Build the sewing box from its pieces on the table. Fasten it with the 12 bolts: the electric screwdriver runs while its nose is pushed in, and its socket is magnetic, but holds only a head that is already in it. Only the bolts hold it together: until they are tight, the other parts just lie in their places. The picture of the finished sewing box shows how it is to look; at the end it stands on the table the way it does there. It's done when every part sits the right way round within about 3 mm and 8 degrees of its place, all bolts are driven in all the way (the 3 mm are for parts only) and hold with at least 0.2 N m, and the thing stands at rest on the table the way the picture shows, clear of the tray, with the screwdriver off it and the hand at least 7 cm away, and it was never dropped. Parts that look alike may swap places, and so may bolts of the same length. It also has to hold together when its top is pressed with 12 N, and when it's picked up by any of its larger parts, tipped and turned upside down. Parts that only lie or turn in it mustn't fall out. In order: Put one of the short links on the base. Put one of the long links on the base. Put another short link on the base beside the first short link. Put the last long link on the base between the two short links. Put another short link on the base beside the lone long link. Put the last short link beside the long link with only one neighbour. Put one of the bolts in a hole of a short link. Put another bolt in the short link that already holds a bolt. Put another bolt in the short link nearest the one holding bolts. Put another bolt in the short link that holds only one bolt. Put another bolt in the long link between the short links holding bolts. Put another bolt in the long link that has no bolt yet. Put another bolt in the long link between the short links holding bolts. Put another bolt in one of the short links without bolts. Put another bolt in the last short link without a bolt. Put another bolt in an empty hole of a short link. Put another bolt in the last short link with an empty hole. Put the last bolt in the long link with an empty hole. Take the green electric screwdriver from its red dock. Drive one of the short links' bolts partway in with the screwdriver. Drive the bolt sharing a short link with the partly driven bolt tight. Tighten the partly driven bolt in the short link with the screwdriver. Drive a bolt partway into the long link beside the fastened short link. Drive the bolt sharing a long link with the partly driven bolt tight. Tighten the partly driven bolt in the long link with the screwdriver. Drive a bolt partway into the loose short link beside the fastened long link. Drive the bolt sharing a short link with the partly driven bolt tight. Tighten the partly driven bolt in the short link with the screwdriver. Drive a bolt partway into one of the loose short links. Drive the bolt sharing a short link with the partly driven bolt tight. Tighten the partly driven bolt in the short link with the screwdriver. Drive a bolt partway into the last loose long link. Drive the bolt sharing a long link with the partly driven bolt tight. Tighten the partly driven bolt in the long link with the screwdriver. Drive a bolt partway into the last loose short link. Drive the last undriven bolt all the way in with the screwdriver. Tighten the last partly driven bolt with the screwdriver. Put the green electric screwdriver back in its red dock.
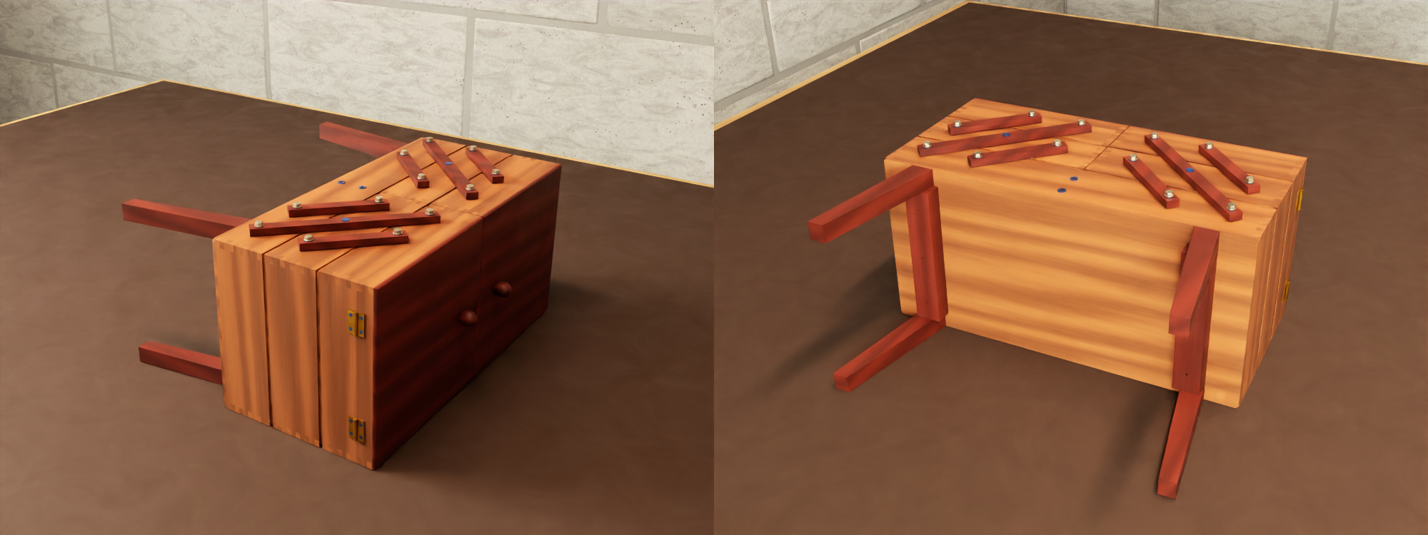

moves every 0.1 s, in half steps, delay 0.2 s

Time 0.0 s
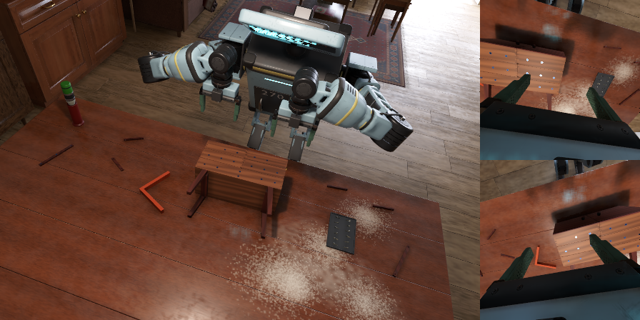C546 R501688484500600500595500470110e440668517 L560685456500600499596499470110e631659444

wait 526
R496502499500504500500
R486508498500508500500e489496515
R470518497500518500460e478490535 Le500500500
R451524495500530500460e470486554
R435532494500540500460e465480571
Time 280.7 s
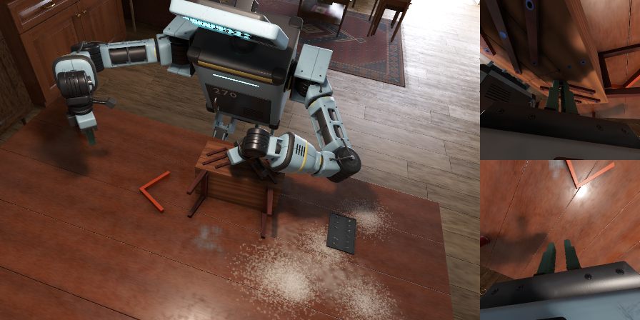C546 R400698450500600501551501414018e382666521 L517715455478586545414504450009e602693438

hold
hold
hold
hold
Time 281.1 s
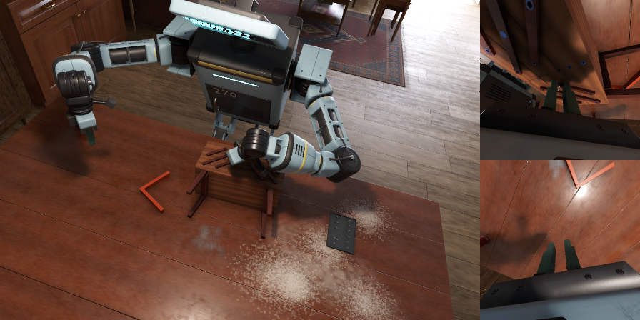C546 R400698450500600501551501414018e382666521 L517715455478586545414504450012e602692438

hold
hold
hold
hold
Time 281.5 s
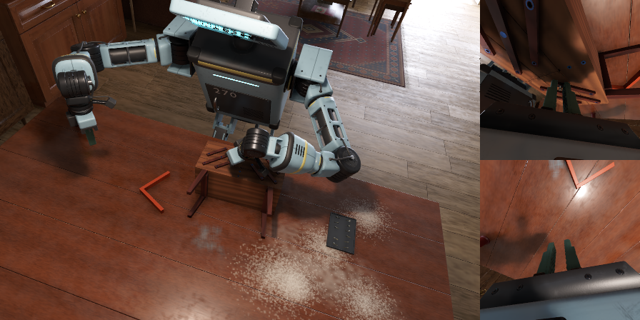C546 R400698450500600501551501414018e382666521 L517715455478586545414504450012e602692438

hold
hold
hold
hold
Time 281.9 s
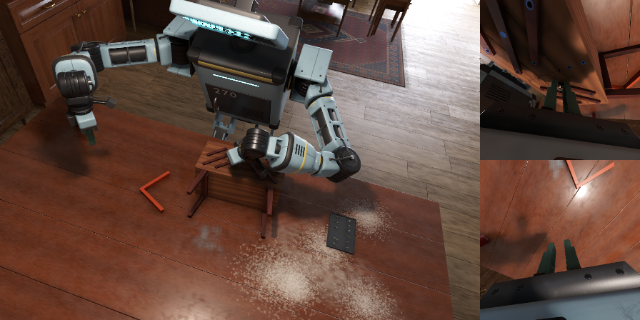C546 R400698450500600501551501414018e382666521 L517715455478586545414504450012e602692438

hold
hold
hold
hold
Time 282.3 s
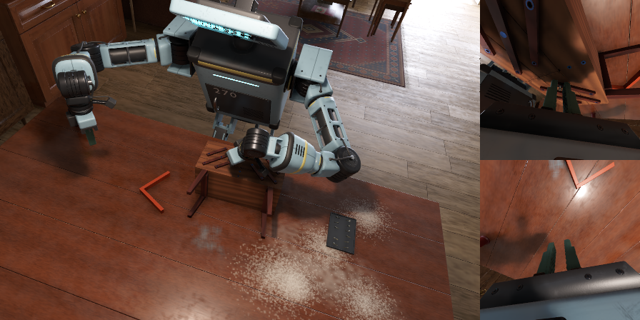C546 R400698450500600501551501414018e382666521 L517715455478586545414504450012e602692438

hold
hold
hold
hold
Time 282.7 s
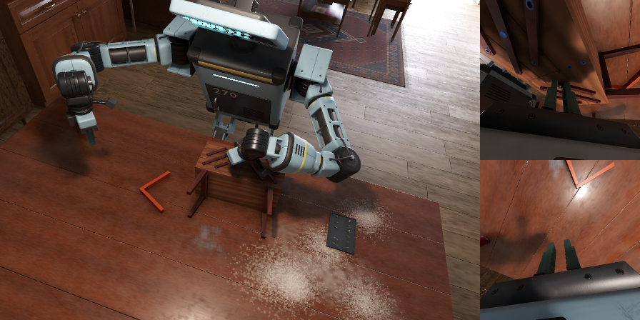C546 R400698450500600501551501414018e382666521 L517715455478586545414504450012e602692438

hold
hold
hold
hold
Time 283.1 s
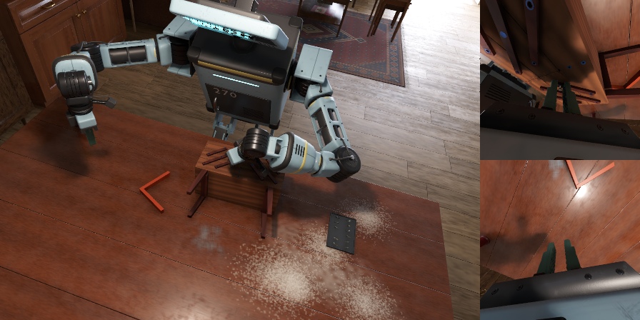C546 R400698450500600501551501414018e382666521 L517715455478586545414504450012e602692438

hold
hold
hold
hold
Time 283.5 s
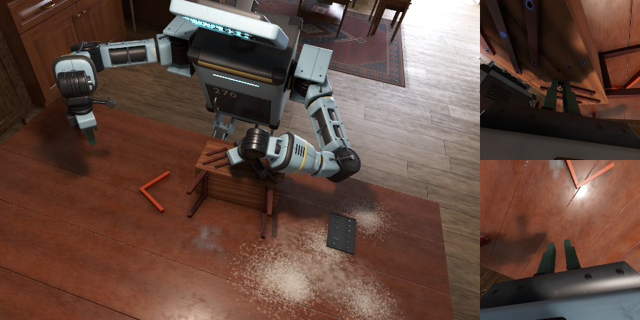C546 R400698450500600501551501414018e382666521 L517715455478586545414504450012e602692438

hold
hold
hold
hold
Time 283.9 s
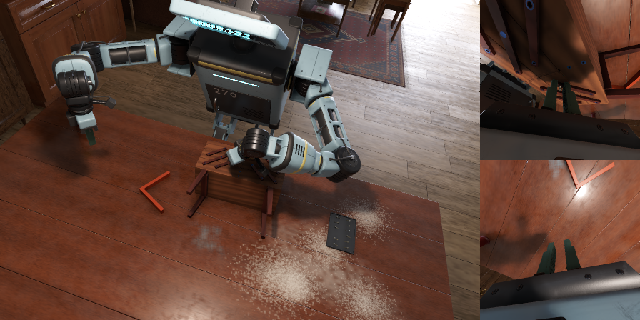C546 R400698450500600501551501414018e382666521 L517715455478586545414504450012e602692438

hold
hold
hold
hold
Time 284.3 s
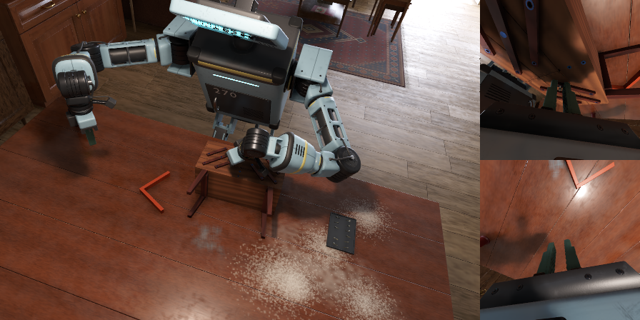C546 R400698450500600501551501414018e382666521 L517715455478586545414504450012e602692438

hold
hold
hold
hold
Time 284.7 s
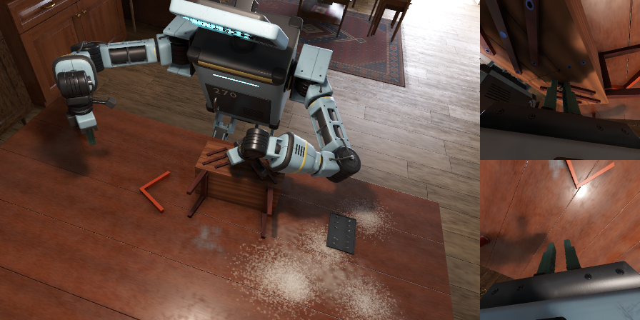C546 R400698450500600501551501414018e382666521 L517715455478586545414504450012e602692438

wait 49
L500498500
L500492500
L503486499497500501500
L505476497497504503500
L512468495498508508508
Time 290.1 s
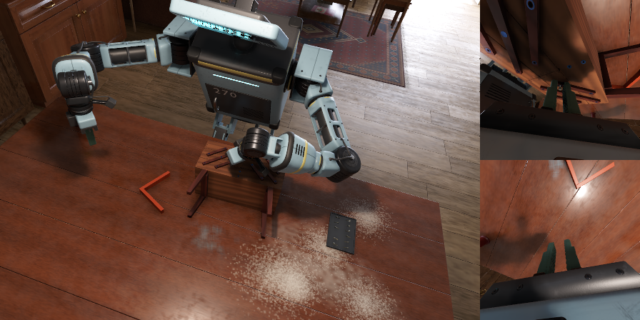C546 R400698450500600501551501414018e382666521 L517714455478586545414504450012e602692438

L525466489493516515500
L541470482489524522500
L563482472485532529500
L580494467481536532500
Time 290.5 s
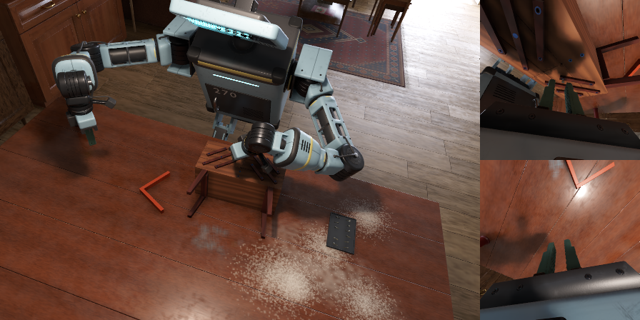C546 R400698450500600501551501414018e382666521 L520708454475586544411497455020e605690438

L589500465479538533500
L591500464479540533500
L592500466477540533500
L591500466475540534500
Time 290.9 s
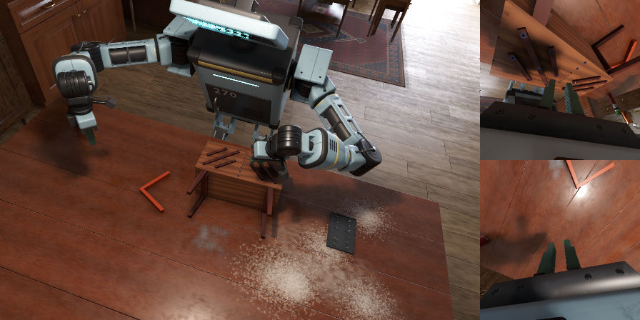C546 R400698450500600501551501414018e382666521 L536705447466585540406472482020e622689446

L588500467473540533500
L589502465471538531500
L589506465469538530500
L587514465469538530500
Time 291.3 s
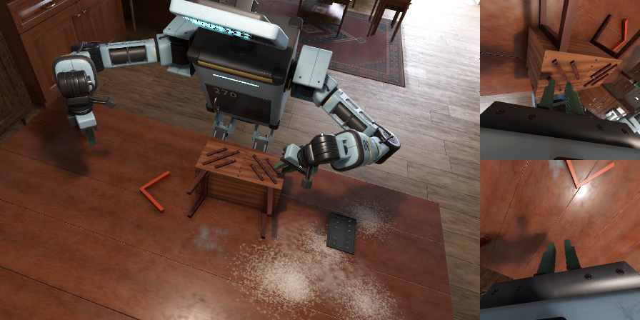C546 R400698450500600501551500414018e382666521 L556705440457583536416449516020e640686460

L585526464468538530500
L582536465466538529500
L577546468464538528500
L572554470462536526500
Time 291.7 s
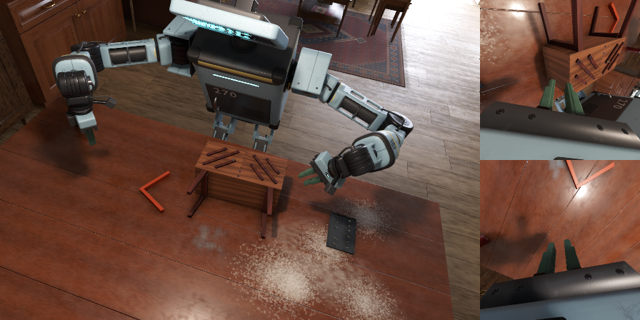C546 R400698450500600501551500414018e382666521 L575708432447579531438439550020e652678473

L574556473462534526500
L576556474461534525500
L577560470459534525500
L575560467459534525500
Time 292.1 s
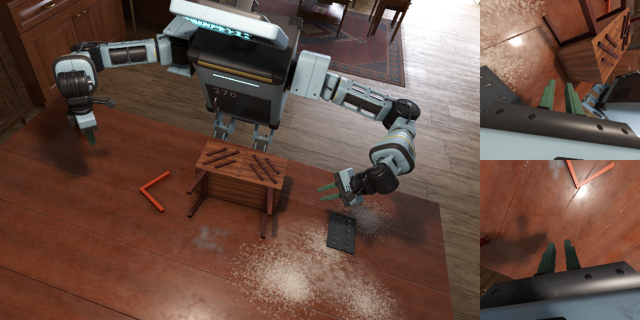C546 R400698450500600501551501414018e382666521 L592719426439575526468447579020e657670481

L575558469459534525500
L572554470457532522500e491536489
L565554474460528519500
L553550477466522514500
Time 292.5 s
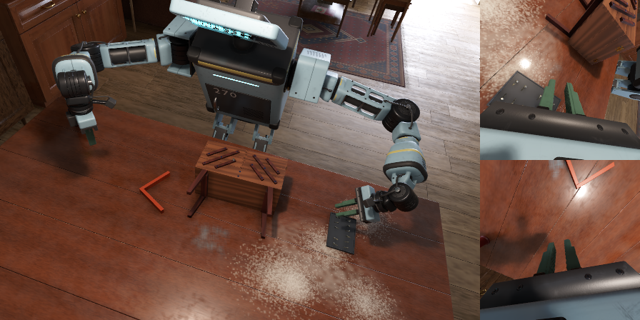C546 R400698450500600501551501414018e382666521 L609732419431569520499471596020e657673481

L536548486476516509500
L522540490484510505500
L509528497
L503516499497502501500
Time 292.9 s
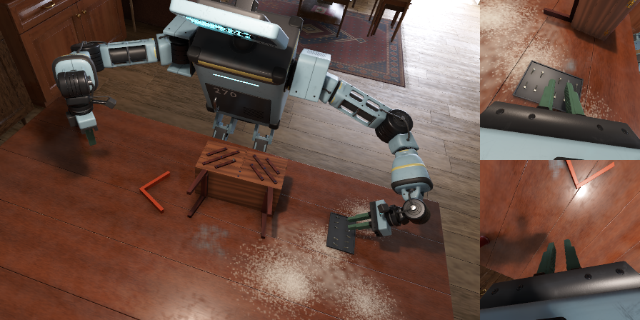C546 R400698450500600501551501414018e382666522 L621743414426565516517496598020e654683478

hold
hold
hold
hold
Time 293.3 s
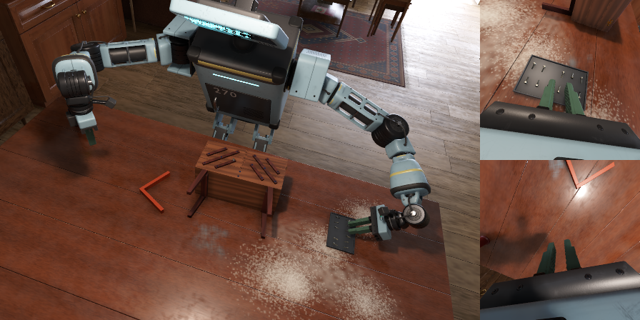C546 R400698450500600501551501414018e382666522 L622747414425564515520500598020e653686477

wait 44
L500500500500500500492
L500504500500502500500
L501510503
L501516503500504500500
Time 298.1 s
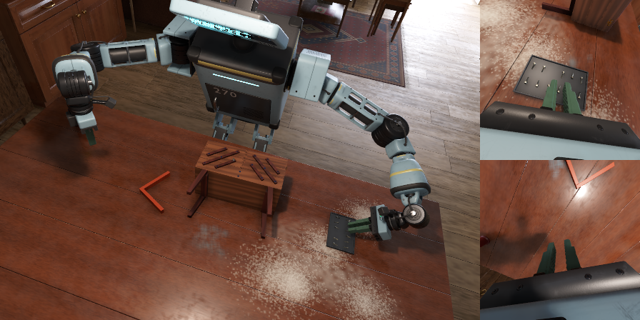C546 R400698450500600501551501414018e382666522 L622747414425564515520500598012e653686477

L501518503
L499514502
L501510503
hold
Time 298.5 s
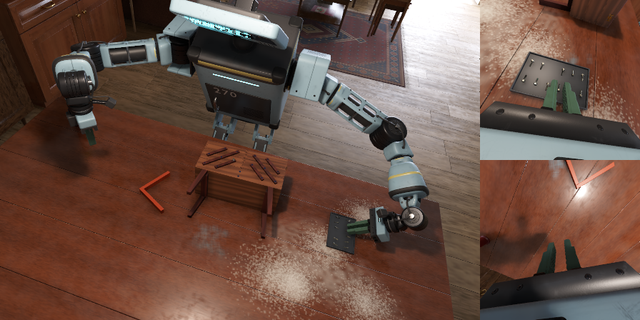C546 R400698450500600501551501414018e382666522 L622750414425564517522500598012e651689476

L500502500
L501500498500500500488
hold
hold
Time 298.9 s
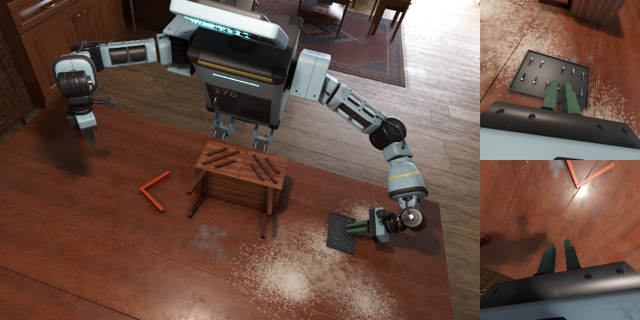C546 R400698450500600501551501414018e382666522 L622751414425564517522500598011e651689476

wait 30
L497498501
L497492501
L496482501503498499500
L487470502508496496500
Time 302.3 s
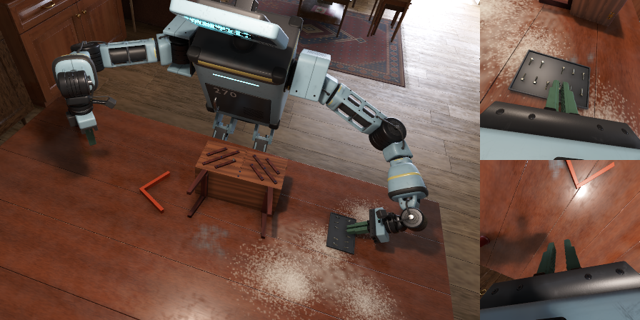C546 R400698450500600501551501414018e382666522 L622751414425564517522500598006e651689476

L475458507513492493500
L463448511520486490500
L449442515528480486500
L438438518535476484500
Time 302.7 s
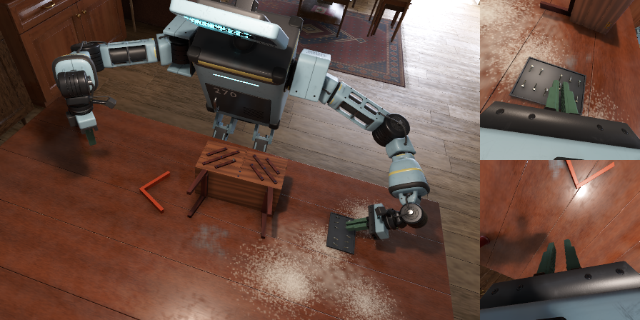C546 R400698450500600501551501414018e382666522 L619745415427566518519494598006e654684478

L428436521538472480500
L425436524538470479500
L425436524538468479500
L426436523538468479500
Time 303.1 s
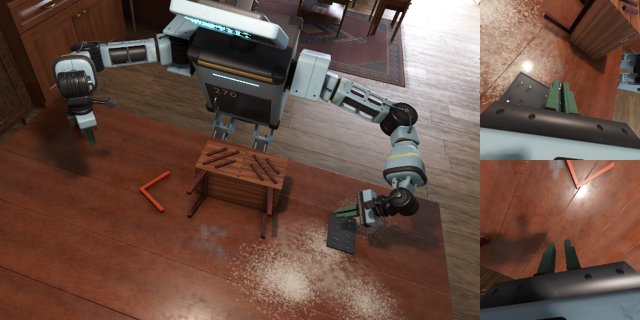C546 R400698450500600501551501414018e382666521 L606732419432570522499469595006e657674480

L429438519536468478500
L431440518535468475500
L429444519535466475500
L422450519533466475500
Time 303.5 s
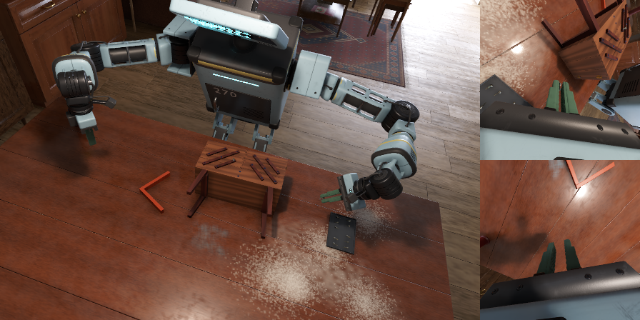C546 R400698450500600501551501414018e382666521 L590718424439575526470448580006e656673479

L417458522531466474500
L412470525531466474500
L411482528531466476500
L409492528529464476500
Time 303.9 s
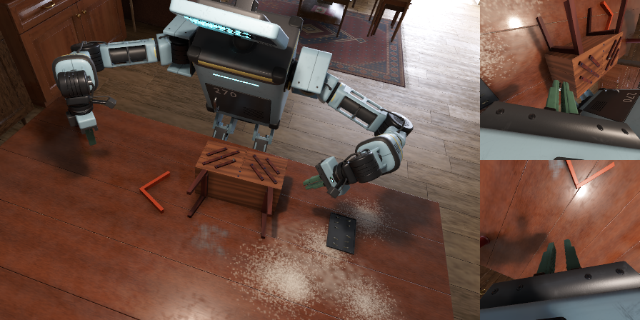C546 R400698450500600501551501414018e382666521 L573707428447579530442440555006e650681470

L408498525527464473500
L407500523526464471500
L404502524526464471500e423510438
L402504525524462472500
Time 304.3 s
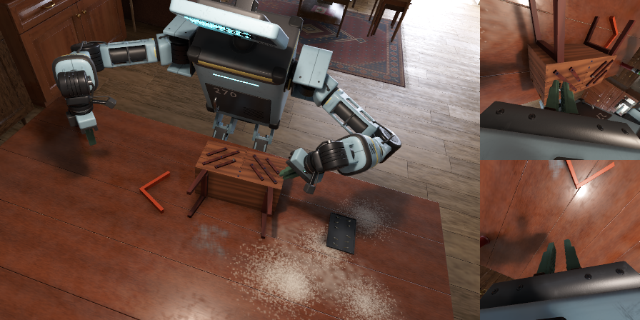C546 R400698450500600501551501414018e382666521 L553705434454582535420445524006e637687457

L403504528522462471500
L405504529522462469500
L406502527522462469500
L404500524520462469500
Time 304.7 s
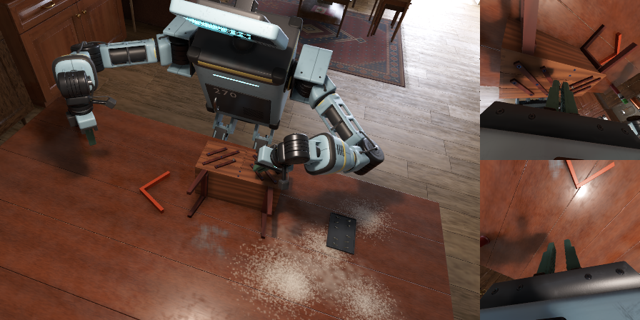C546 R400698450500600501551501414018e382666521 L532705439463585538407463492006e619689444

L411502522517464472500
L424508520514468475500
L445512516510476480500
L463514509508484488500
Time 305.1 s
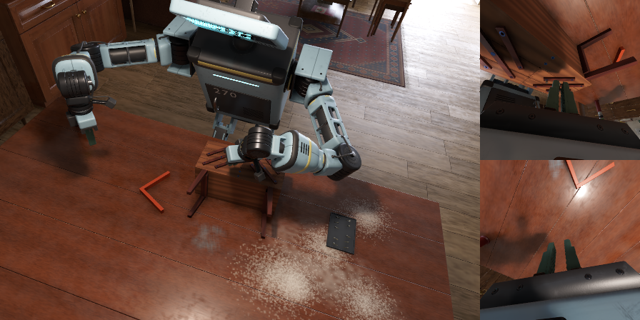C546 R400698450500600501551501414018e382666521 L512706445472586542408488462006e598687435

L480516504504492495500
L493514502
L500510500
hold
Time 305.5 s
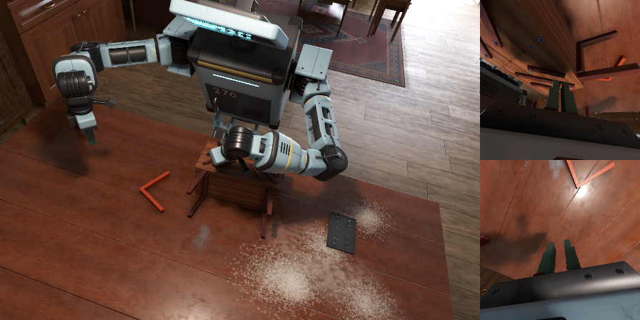C546 R400698450500600501551501414018e382666521 L503709447475587543414500450006e588687434

hold
hold
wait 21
L500504500501498498500
L498508499504498495500
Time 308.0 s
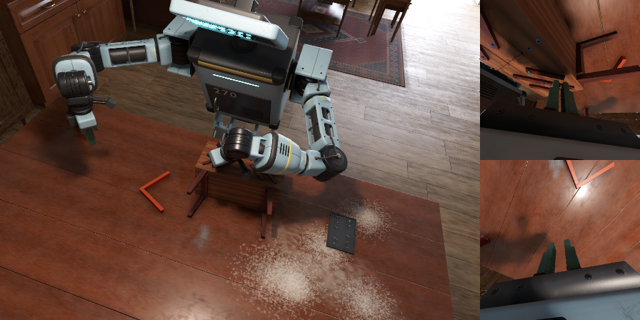C546 R400698450500600501551501414018e382666521 L503710447475587543414500450006e589688434

L498510499
L500508500
L501508498
L501506498
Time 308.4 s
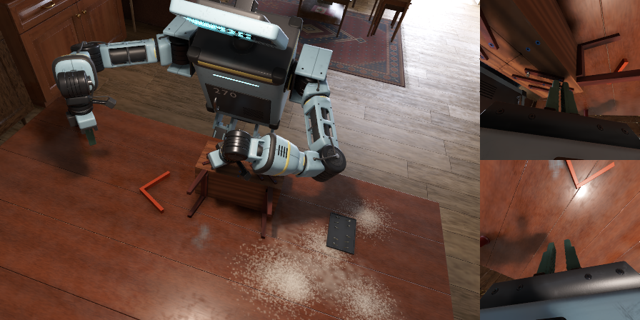C546 R400698450500600501551501414018e382666521 L502712447477586545414503449006e588688434

L500504500
L499502502
hold
L502502501
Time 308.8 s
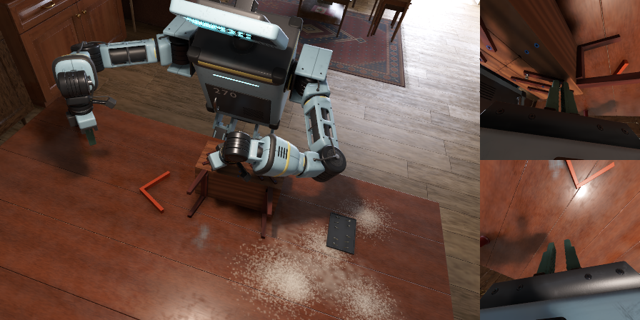C546 R400698450500600501551501414018e382666521 L503713447477586544414503449006e588689434

L503502499
hold
L499500497
hold
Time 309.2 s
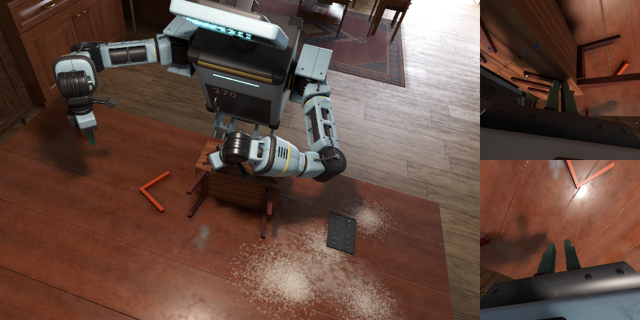C546 R400698450500600501551501414018e382666521 L503713447476586544414503449006e588689434

L498500499
hold
L500502500
hold
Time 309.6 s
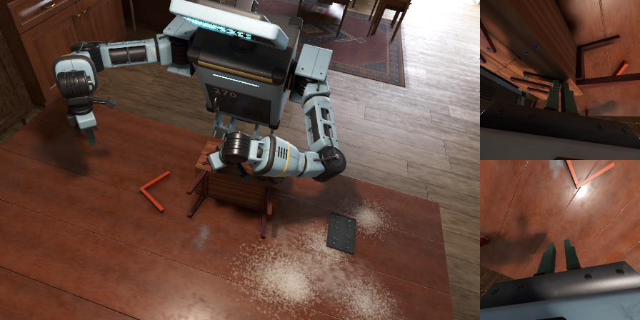C546 R400698450500600501551501414018e382666521 L503713447477586544414503449006e588689434

hold
hold
hold
hold
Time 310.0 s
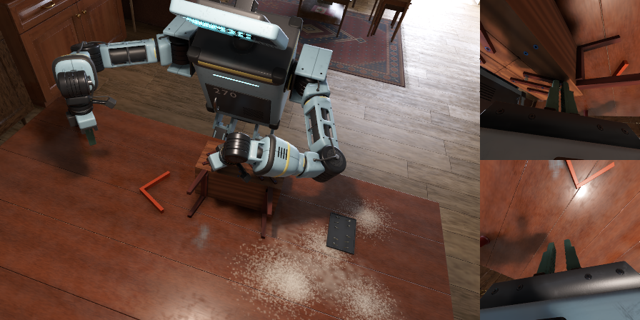C546 R400698450500600501551501414018e382666521 L503713447476586544414503449006e588689434

hold
hold
L502502501
hold
L502504501
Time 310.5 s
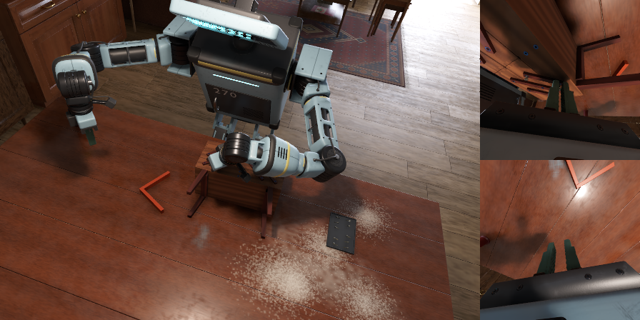C546 R400698450500600501551501414018e382666521 L503713447476586544414503449006e588689434

L500506500500500500514
L500504500500500500506
hold
hold
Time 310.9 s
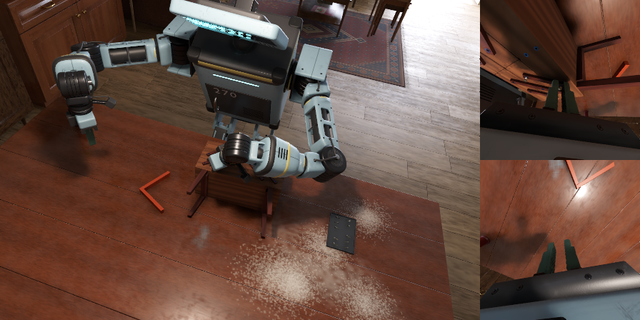C546 R400698450500600501551501414018e382666521 L503714447476586544414503449016e589690435

hold
hold
hold
hold
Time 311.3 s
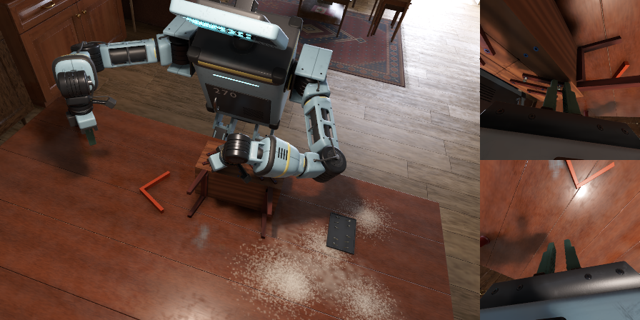C546 R400698450500600501551501414018e382666521 L503714447477586544414503449012e589690435

hold
hold
hold
hold
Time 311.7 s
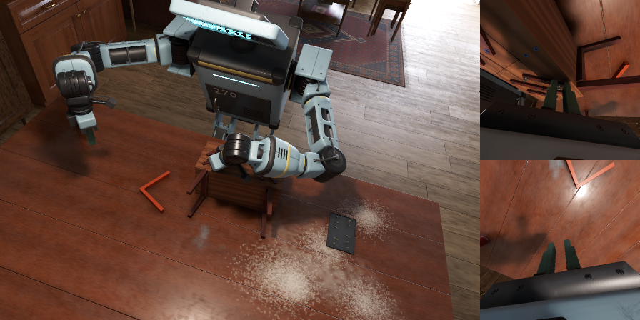C546 R400698450500600501551501414018e382666521 L503714447476586544414503449012e589690435

hold
hold
hold
hold
